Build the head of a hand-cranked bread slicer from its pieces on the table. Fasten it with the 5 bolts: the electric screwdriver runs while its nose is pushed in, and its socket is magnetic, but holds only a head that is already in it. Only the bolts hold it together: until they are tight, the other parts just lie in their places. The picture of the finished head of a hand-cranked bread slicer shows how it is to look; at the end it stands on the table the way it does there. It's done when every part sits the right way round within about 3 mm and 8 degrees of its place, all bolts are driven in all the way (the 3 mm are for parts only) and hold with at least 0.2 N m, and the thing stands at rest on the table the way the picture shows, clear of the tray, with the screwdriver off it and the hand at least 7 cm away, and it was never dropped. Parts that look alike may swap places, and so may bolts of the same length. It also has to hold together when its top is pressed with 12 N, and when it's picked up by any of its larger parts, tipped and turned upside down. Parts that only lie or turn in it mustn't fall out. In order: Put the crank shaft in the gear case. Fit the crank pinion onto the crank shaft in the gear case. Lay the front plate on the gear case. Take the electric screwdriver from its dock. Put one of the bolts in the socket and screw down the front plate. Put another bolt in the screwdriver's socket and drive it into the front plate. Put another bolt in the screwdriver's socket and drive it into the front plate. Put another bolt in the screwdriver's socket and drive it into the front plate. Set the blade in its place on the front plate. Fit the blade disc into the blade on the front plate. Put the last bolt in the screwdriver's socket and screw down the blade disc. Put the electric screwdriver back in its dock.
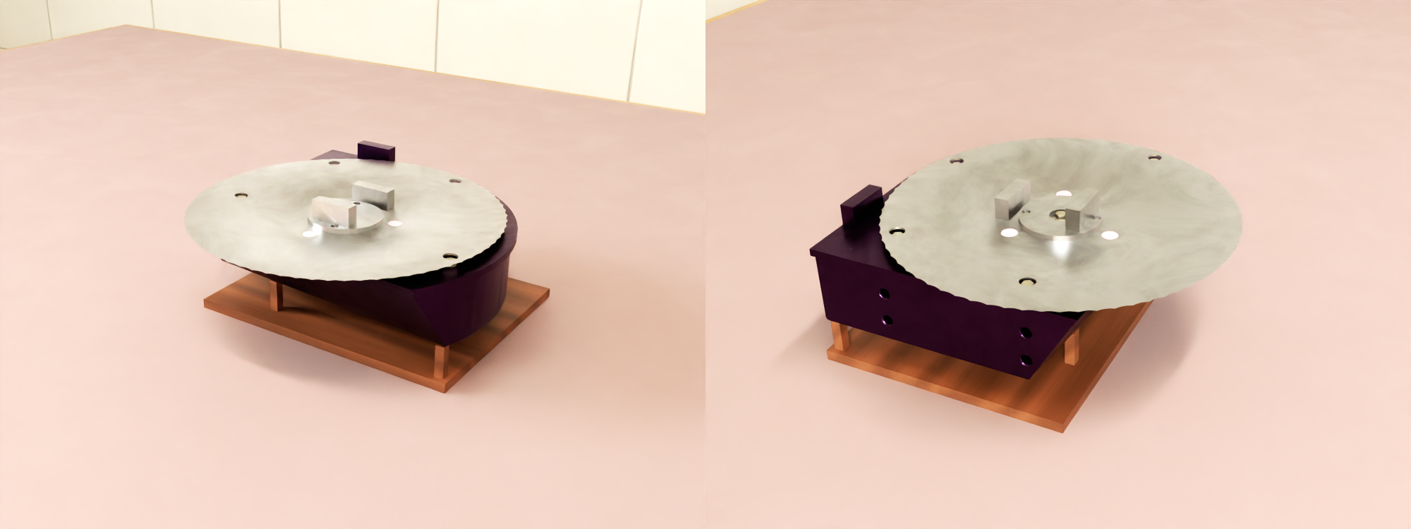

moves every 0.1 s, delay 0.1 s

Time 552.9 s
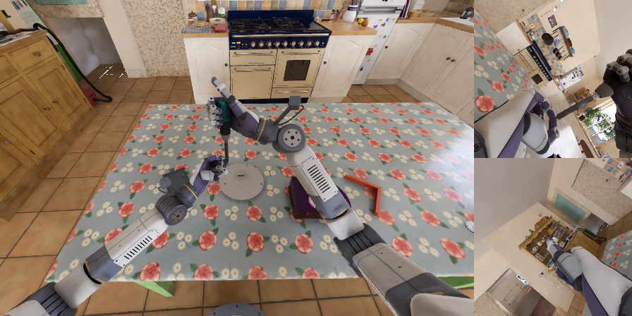C547 R479560342411482459462482591000t566595579i522544577m505542574r489538571l472542570e576619286 L494612349597483518518500402000t518459606i519446607m507455562r490457556l478459551e400624254

L501499499
hold
L500499500
L500499500
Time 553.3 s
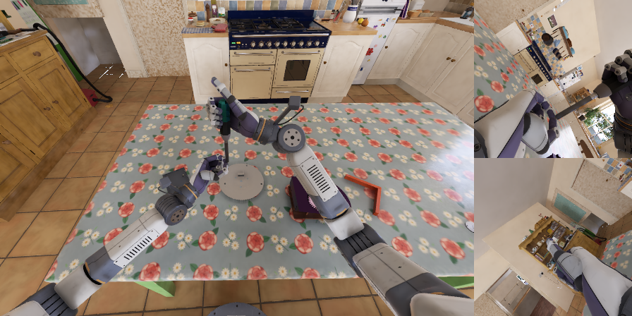C547 R480560342411483459462482591000t566595579i522544577m505542574r489538571l472542570e576619286 L494611349597483518518500402000t518459606i519446607m507455562r490457556l478459551e400624253

hold
Li501505497
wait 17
Lt500493495
hold
hold
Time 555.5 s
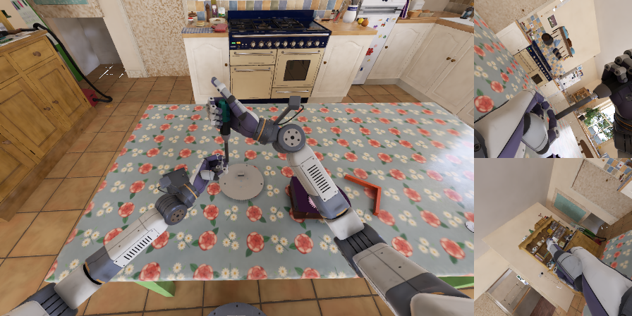C547 R480560342411483459462482591000t566595579i522544577m505542574r489538571l472542570e576619286 L494611349597483518518500402000t518459606i519446607m507455562r490457556l478459551e400624254

hold
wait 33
Lt501496497i501504498
Lt500499499i500501499
Lt500502500i500498500
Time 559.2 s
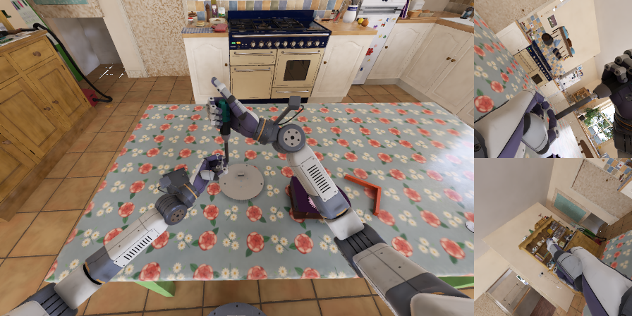C547 R480560342411482459462482591000t566595579i522544577m505542574r489538571l472542570e576619286 L494611349597483518518500402000t518459606i519446607m507455562r490457556l478459551e400624254

Lt500504500i500496500
Li500496500
Lt500503500m500501504r500502502l500501502
Lt500505500i499496500m500501506r500501504l500501503
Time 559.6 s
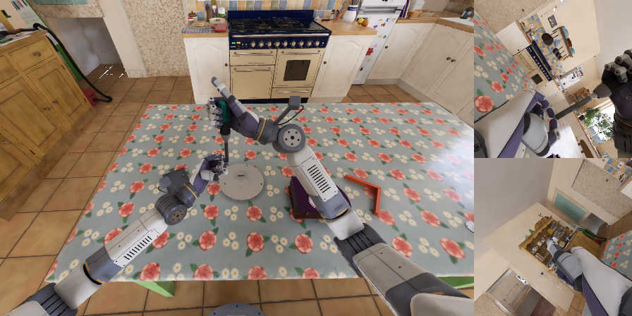C547 R479560342411482459462482591000t566595579i522544577m505542574r489538571l472542570e576619286 L494611349597483518518500402000t518462606i519442607m507455562r490457556l478459551e400624254

R500499500
Lt500504501m499500506r500501506l501501505
Li500499501m499500505r500501505
Lm500500502r500501505l501501504
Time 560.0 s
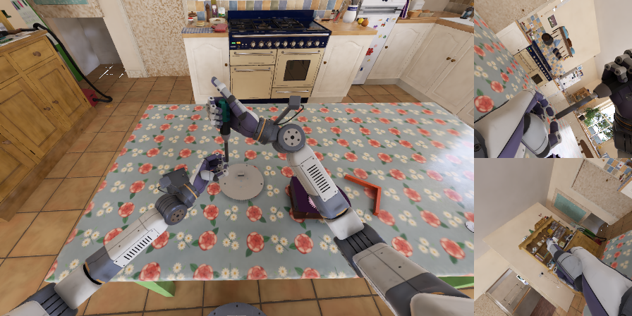C547 R480560342411482459462482591000t566595579i522544577m505542574r489538571l472542570e576619286 L494611349597483518518500402004t518467606i518439607m506456570r490459562l479460556e400624254

R500499500 Lm500500502r500500502l500500502
R500497500 L499501499m500500502r500500502l500500502
R501493500 L496502499r500500501
R502489499 L493503498
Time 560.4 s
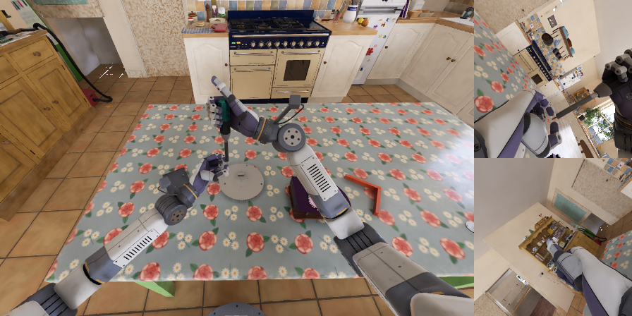C547 R480559342411482459462482591000t566595579i522544577m505542574r489538571l472542570e576619287 L494611349597483518518500402005t518467607i518439608m506456573r490460566l479461559e400624253

R506484498 L489504498m500500501
R513485496501501500500 L488505498
R524497494501503501500 L489504499
R535510492501504502500 L495503500500501502500
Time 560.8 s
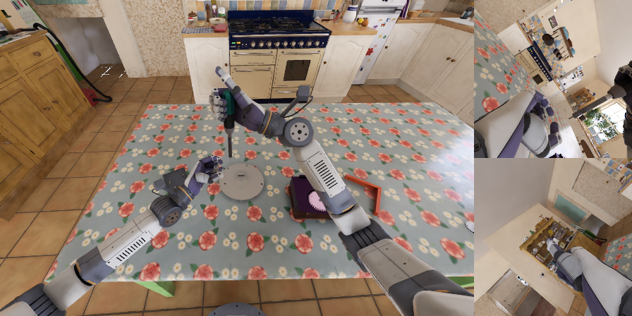C547 R484554341410482460463481591000t567595579i522544577m505542574r489538571l472542570e579617288 L489613348597483518518500402005t518467607i518439608m506456574r490460566l479461560e396621253

R541515490501504502500 L509502503499504509500
R543514490501504502500 L522502508498508518500
R543513489501504502500 L533504513498512526500
R542512489501504502500 L537506516499514530500
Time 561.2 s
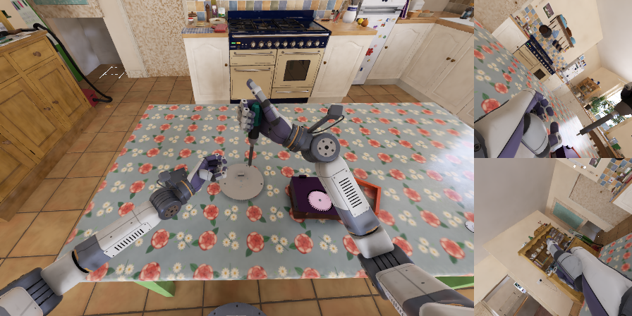C547 R501560337408480466470479593000t566595579i522544576m505542574r489538571l472542570e588622276 L494615350599501510510500401005t518467607i518439608m506456574r490460566l479461560e392617259

R542511490501504502500 L540505516501515532500e505455571
R543510491501504502500 L541504516503515533500
R544511491502504502500 L542504516504515534500
R543511492502504502500 L541504516506515533500
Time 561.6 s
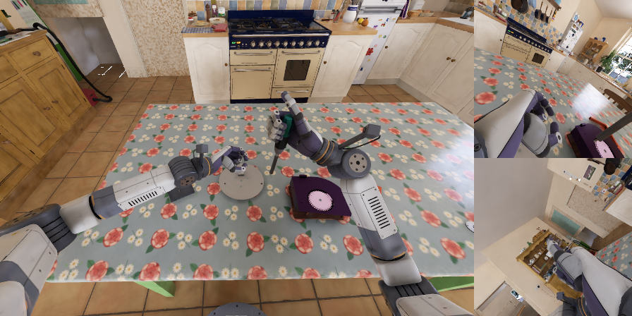C547 R519564333407477472477477595000t566595579i522544576m505542574r489538571l472542570e595625261 L511619356588546490488502401005t518467607i518439608m506456574r490460566l479461560e395599288

R542510492501504502500 L541506514508515531500
R541509491501504502500 L538507512508513528500
R542509490502504502500 L530505509507510521500
R541510490502504502500 L519502506505506514500
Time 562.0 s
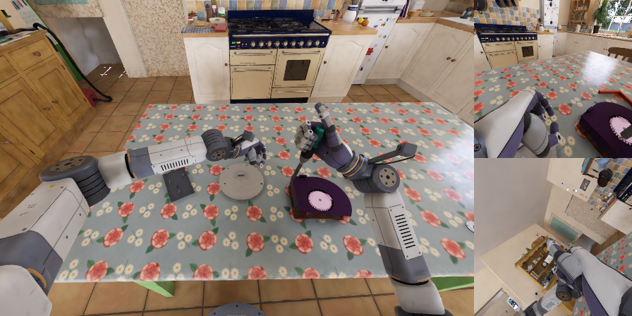C547 R537568330406475478484475596000t567595579i522544576m505542574r489538571l472542570e597627248 L526624361558579481467502406005t518467607i518439608m506456574r490460566l479461560e413583309

R539510490501504501500 L508501503503503507500
R539510490501504501500
R541510490502504502500
R541510491502504502500
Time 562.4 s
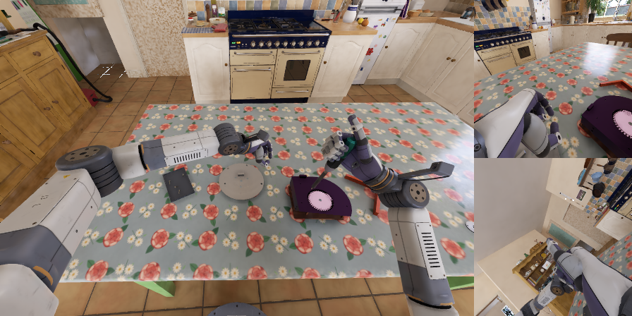C547 R554573326405473484491473596000t566595579i522544576m505542574r489538571l472542570e597628237 L529624363550585482462502407005t518467607i518439608m506456574r490460566l479461560e421579313

R542510490502504502500e502498484
R542510490501504502500
R541509491501504502500m500501494
R540510492502504501500
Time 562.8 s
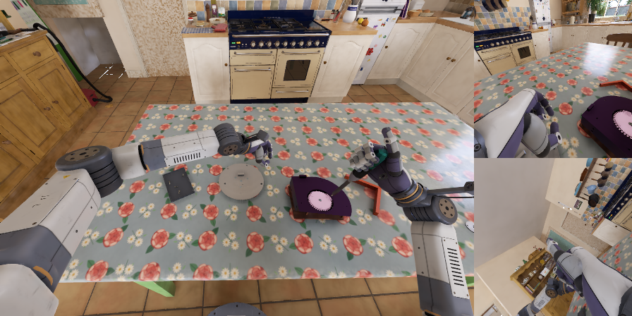C547 R572577322405470490499472596000t566595579i522544576m505542574r489538571l472542570e597628230 L529625363550585482463502407005t518467607i518439608m506456574r490460566l479461560e420579313

R535514493502503501500
R527517495501502501500
R515517497501501501500
R504515499
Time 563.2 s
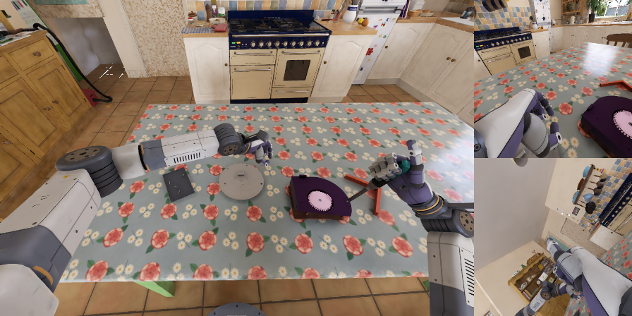C547 R586583319405468494504470595000t566595579i522544576m505542574r489538571l472542570e597628228 L529625363550585482463502407005t518467607i518439608m506456574r490460566l479461560e420579313

R499508500r500501495
R499502500
Rl500500498
hold
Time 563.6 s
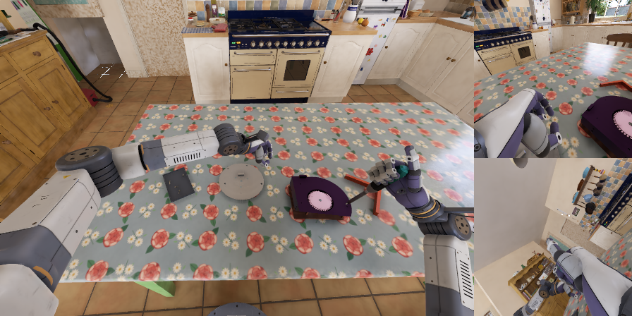C547 R586586319406468493504469595000t566595579i522544576m505541574r489538570l472542570e596629228 L529625363550585482463502407005t518467607i518439608m506456574r490460566l479461560e421579313

hold
hold
hold
hold
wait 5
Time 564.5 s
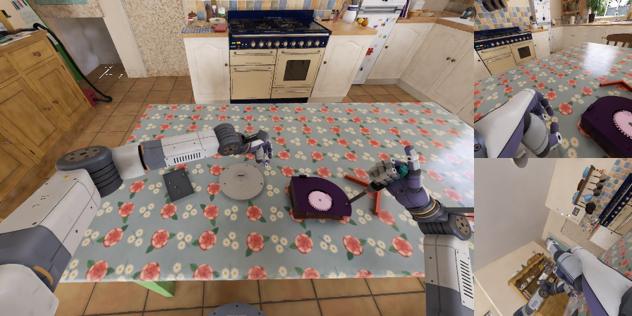C547 R586586319406468493504469595000t566595579i522544576m505541574r489538570l472542570e596629228 L529625363550585482463502407005t518467607i518439608m506456574r490460566l479461560e421579313

hold
hold
hold
hold
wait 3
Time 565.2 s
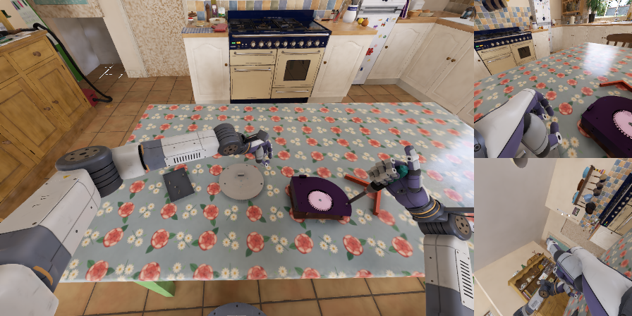C547 R586586319406468493504469595000t566595579i522544576m505541574r489538570l472542570e596628228 L529625363550585482463502407005t518467607i518439608m506456574r490460566l479461560e421579313

hold
hold
hold
hold
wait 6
